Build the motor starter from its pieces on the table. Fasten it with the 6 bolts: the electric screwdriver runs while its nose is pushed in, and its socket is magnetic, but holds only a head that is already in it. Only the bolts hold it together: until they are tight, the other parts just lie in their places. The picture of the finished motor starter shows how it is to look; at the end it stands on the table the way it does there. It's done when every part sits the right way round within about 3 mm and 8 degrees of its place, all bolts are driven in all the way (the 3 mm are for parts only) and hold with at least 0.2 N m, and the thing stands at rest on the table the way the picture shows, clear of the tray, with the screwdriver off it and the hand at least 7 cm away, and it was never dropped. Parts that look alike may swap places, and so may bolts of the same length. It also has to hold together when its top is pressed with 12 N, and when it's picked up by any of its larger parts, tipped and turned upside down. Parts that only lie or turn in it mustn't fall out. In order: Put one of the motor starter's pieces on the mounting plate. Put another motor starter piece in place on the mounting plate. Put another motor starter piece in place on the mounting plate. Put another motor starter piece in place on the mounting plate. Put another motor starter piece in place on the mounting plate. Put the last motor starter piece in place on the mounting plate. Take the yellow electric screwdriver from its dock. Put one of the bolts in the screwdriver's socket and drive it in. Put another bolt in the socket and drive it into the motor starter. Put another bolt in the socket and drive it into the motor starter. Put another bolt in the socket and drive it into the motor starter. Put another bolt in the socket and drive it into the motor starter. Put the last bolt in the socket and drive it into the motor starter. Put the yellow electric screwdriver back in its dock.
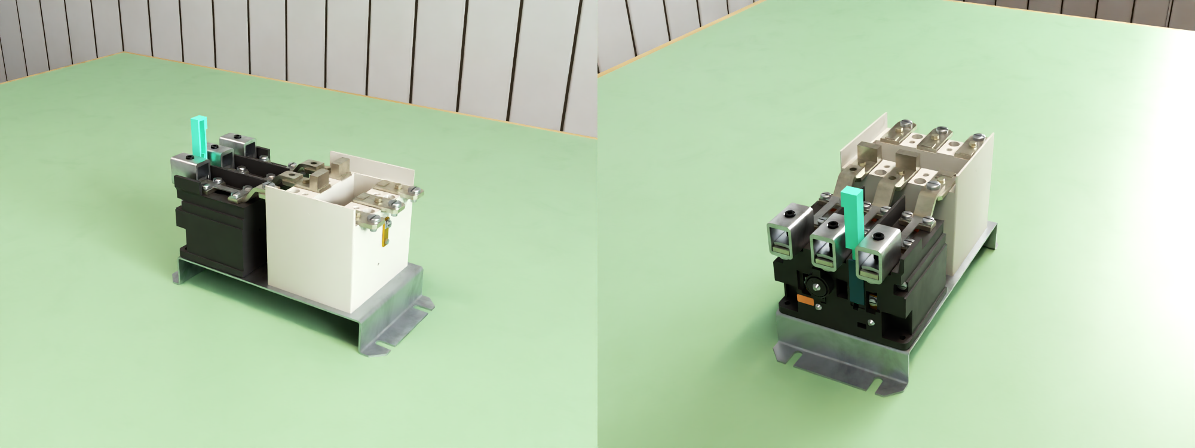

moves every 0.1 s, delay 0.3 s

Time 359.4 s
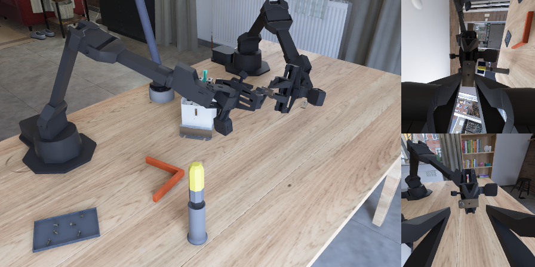C533 R543616484572524565567496426054 L545620490428476435485597481016

R506492503499500498503
hold
R503490501
R502490501500500498496
hold
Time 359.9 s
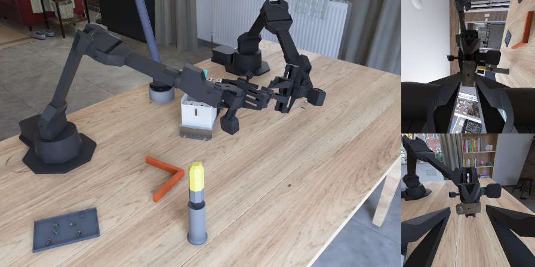C533 R547617487572524565568496427054 L545620490428476435485597481016

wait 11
R502490501
hold
hold
hold
hold
hold
hold
R502490502
R504491503
R505491504
R506492505
R507492506
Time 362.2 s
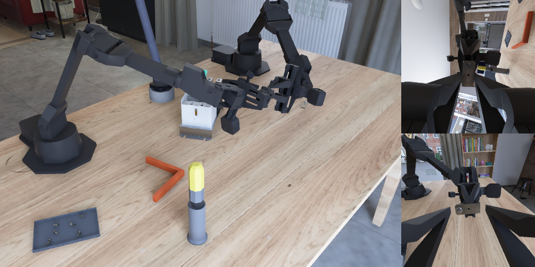C533 R547617487571525565568495427053 L545620490428476435485597481016

hold
R506491504500500497460
R504491503500500497460
R504490502500501497460
R503490502500501498490
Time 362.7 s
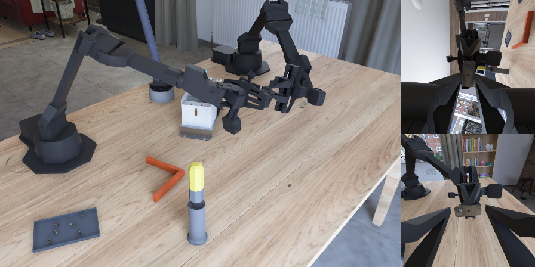C533 R548618489571525566568495427052 L545620490428476435485597481016

R503490502500500498490
R502490502500500498490
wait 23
L498481501496500500515
L498481501496500500514
hold
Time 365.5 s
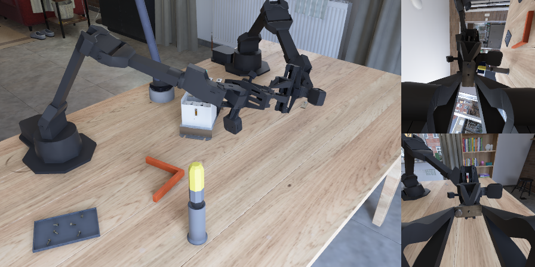C533 R549618489572525565568495427039 L545620490428476435485597481016

hold
L499480502
L503477505495500499500
L507474509494500499500
L512476515
L517477519
L517476519494500499500
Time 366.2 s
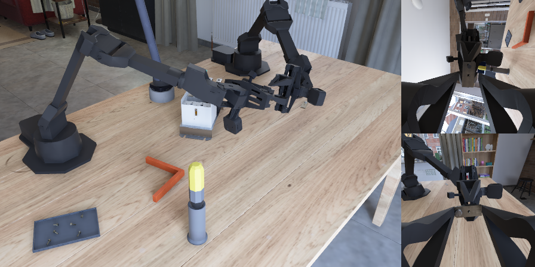C533 R549618489572525565568495427039 L545620490428476435485597480030

L515474516
L510473512
hold
hold
hold
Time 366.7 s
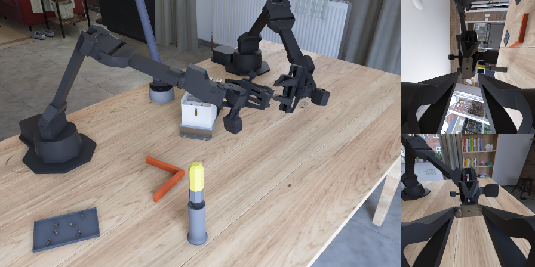C533 R549618489572525565568495427039 L550623495428475435484597481030

hold
hold
hold
hold
hold
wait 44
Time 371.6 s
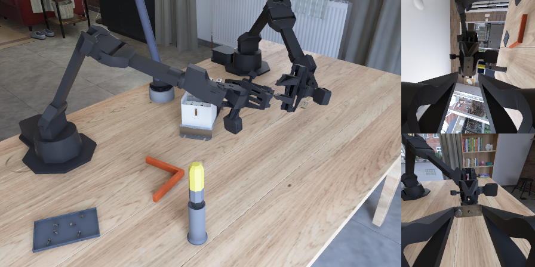C533 R549618489572525565568495427039 L551622496428475435484597480030

hold
hold
hold
hold
hold
hold
L500472503
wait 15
R498484503498499496500 L501474505496501497504
R493475506494496493500 L504477508500503496500
R487471510486492491500 L509482514506506492500
R480471514478487488500 L516487523514508486500
R475469516471482485500 L524495532521509480504
R471470517466478483500 L531502540526508475500
R468474517463475484500 L535508545530507472504
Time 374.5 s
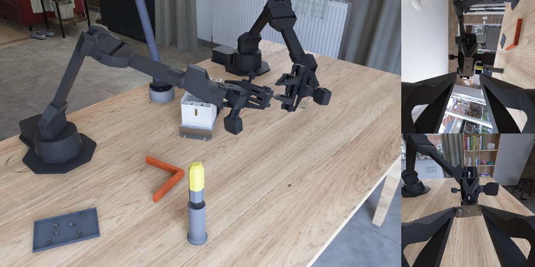C533 R548620489570527566570491429039 L552624497425480436486598486034

R467476518462474484500 L537510547531504469500
R467476518462472484500 L538509547531501467504
R468477517462471484500 L538507546530499465500
R468477515463470484500 L539505546529497464503
R468477514464469485500 L539503545528495463500
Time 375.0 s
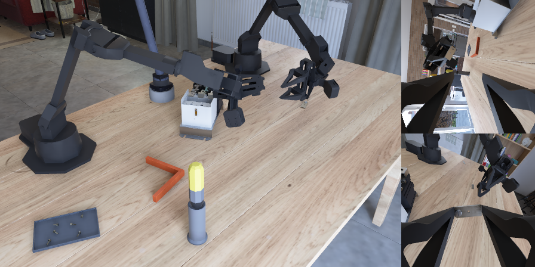C533 R537622495553551567584455468039 L563635513420533450518593532046

R468477513464468486500 L540501544526494462503
R468478512465468487500 L541501542525493461500
R468480512465467488500 L540501542524492461500
R467483513466466490500 L540502542523491460500
R466486513467465493500 L538502541521492461500
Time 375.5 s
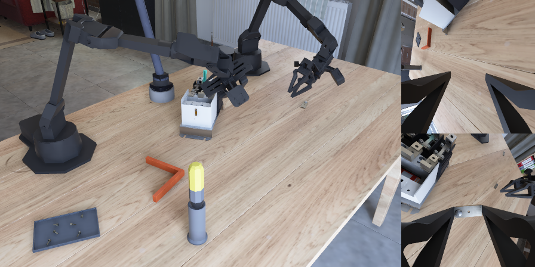C533 R526624500536574557579444523039 L576644530444578471547558566052

R465488513467465495500 L536501536517493463500
R467491511469466497500 L530505529513496470504
R469492509472469498500 L522513522510498478500
R475500506477474499500 L514516514507499486497
R482511504483480500500 L508515508
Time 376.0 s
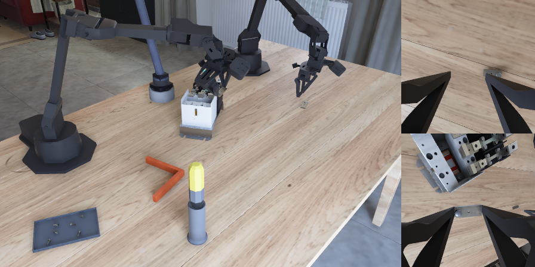C533 R514627504520593532552462577039 L591652547491600502554503584052

R489515502489487500500 L503513504
R495511501 L501507502
R499506501497496499500 L500502500500501499500
L500500500
hold
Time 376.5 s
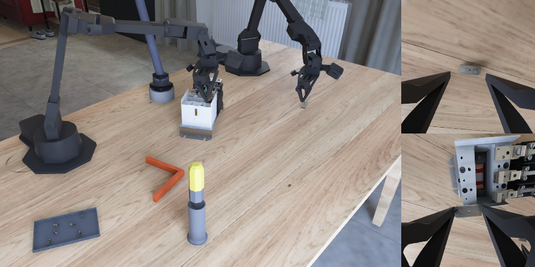C533 R505633506510599508523490597039 L597659553510599513551484585053

hold
hold
hold
hold
hold
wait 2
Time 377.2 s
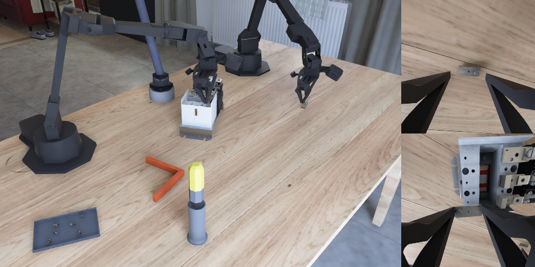C533 R505635506510599505520493598039 L597660554511599514551483584053

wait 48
L500497498
hold
hold
hold
hold
hold
hold
hold
hold
hold
hold
hold
hold
hold
hold
hold
hold
hold
R501498502 L501499498
R501500502 L501502499499500499497
R501504502500500499500 L502506500499501499507
R500507502500501499500 L503509502499502499500
R500508502 L503509503
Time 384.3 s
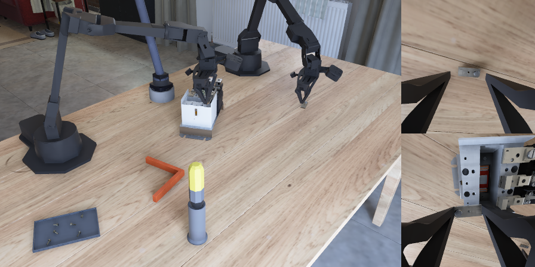C533 R505636507510599505520493598039 L597660554511598514551483584051

R500507502 L504508503
hold
hold
hold
hold
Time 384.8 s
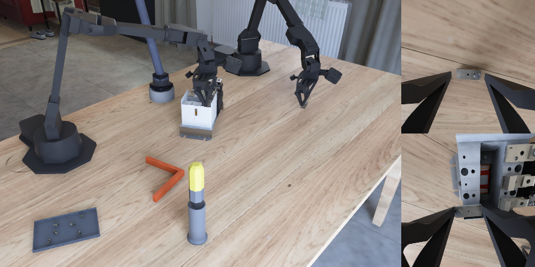C533 R505639507510599505521493598039 L598663554511598513552483584050

hold
hold
hold
hold
hold
hold
hold
hold
hold
hold
hold
R501498501
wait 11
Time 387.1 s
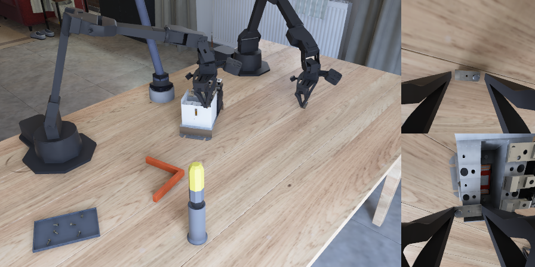C533 R505639507510599505521493598039 L598664555511598513552483583050

L502498499
hold
hold
hold
hold
hold
R501497501
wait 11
L502498499
R501497500 L502500499
R500498499 L502502499
R500500499 L502505500
R500502499 L502506500
R500502500 L502505500499500500500
R499500500
R498497501
R496494501
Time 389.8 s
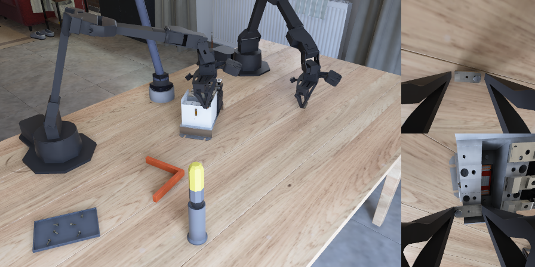C533 R504640507510599505521493598039 L598666555511598513553483583050

R496493501
R496492501 L501501500499500499460
R496492501 L501501500499500499460
L502501501499500499460
L503500503500499499460
hold
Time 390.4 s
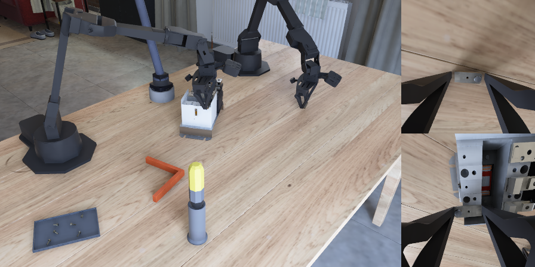C533 R504641507510599505521493598039 L598666554511599512553484583044

hold
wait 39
R497492501500500499514
R497492501500500499511
hold
R499491501
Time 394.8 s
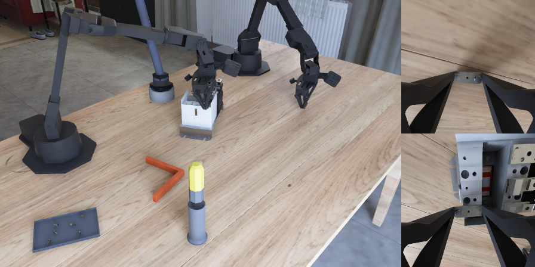C533 R504641507510599505521493598039 L597666554512599511553484583039

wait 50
R501488501501500497500
R502480501501500496500
R502470500501500495500
R500461497502501495500
R497454493502502494500
